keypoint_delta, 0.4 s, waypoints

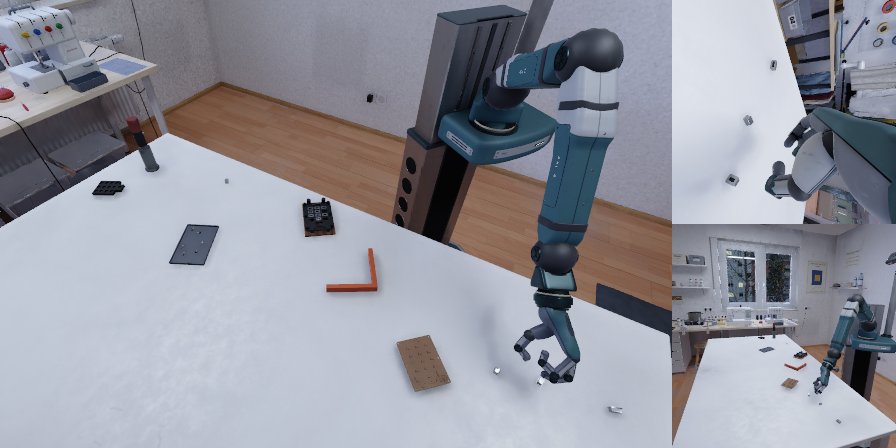R 407 709 297, -52 78 -33, 62 8 -78, 15, tips 17 26 106, 17 68 108, 6 43 74. Base. Camera 780, 1 71 70, 100 -2 0

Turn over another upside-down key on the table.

R534535492506504492513499485t500500499i500500500m500500500 B500500500
